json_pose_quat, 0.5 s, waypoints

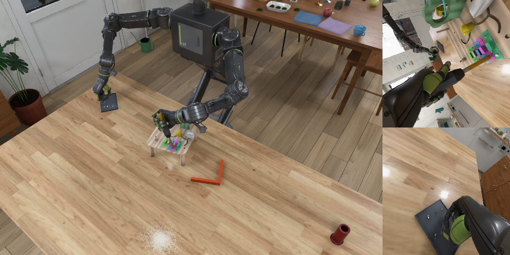R 512 -295 795, -14 16 -98, 96 -21 -17, 0, tips 18 40 106, 19 53 108, 7 43 69, -10 41 61, -21 40 56. L 667 232 983, 81 -38 -45, 52 82 23, 0, tips 65 -96 79, 21 -33 76, 5 -29 62, -11 -28 57, -27 -36 67. Base. Camera 1253 895 1890, -55 -43 -71, -60 80 -2
{"right": {"position": [0.512, -0.295, 0.795], "rotation": [0.106, -0.778, -0.620, 0.007], "gripper": 0.000, "thumb": [0.018, 0.040, 0.106], "index": [0.019, 0.053, 0.108], "middle": [0.007, 0.043, 0.069], "ring": [-0.010, 0.041, 0.061], "little": [-0.021, 0.040, 0.056]}, "left": {"position": [0.667, 0.232, 0.983], "rotation": [0.523, 0.295, 0.798, -0.047], "gripper": 0.000, "thumb": [0.065, -0.096, 0.079], "index": [0.021, -0.033, 0.076], "middle": [0.005, -0.029, 0.062], "ring": [-0.011, -0.028, 0.057], "little": [-0.027, -0.036, 0.067]}, "base": [0.000, 0.000, 0.000]}

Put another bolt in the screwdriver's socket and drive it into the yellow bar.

{"right": {"position": [0.507, -0.280, 0.815], "rotation": [0.227, -0.842, -0.489, 0.024], "gripper": 0.001, "thumb": [0.018, 0.041, 0.105], "index": [0.019, 0.052, 0.107], "middle": [0.007, 0.044, 0.069]}, "left": {"position": [0.671, 0.210, 0.989], "rotation": [0.478, 0.340, 0.810, 0.009], "thumb": [0.064, -0.096, 0.080], "index": [0.022, -0.033, 0.073], "middle": [0.005, -0.030, 0.060], "ring": [-0.011, -0.029, 0.055], "little": [-0.028, -0.037, 0.065]}}
